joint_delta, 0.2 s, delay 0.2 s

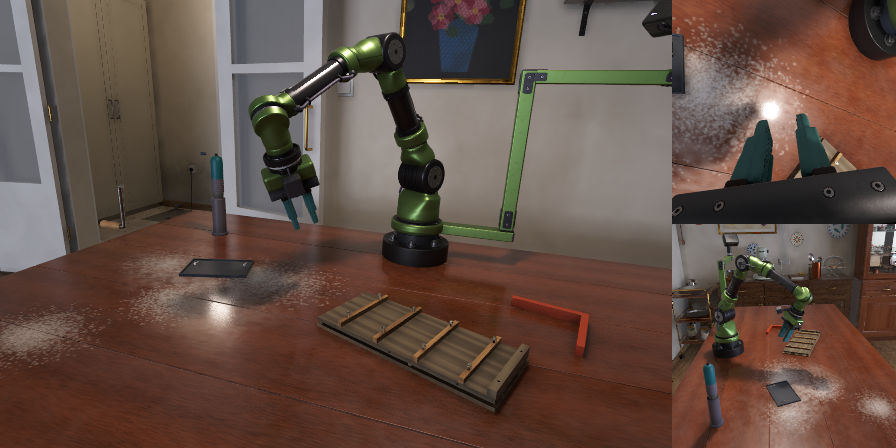R joints 32 26 3 94 -38 103 -92, 297 -190 154, -41 13 -90, -47 81 33, 28. Camera 1030 119 371, -91 -30 -27, -32 95 3

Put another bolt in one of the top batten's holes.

R507578431438384505537500
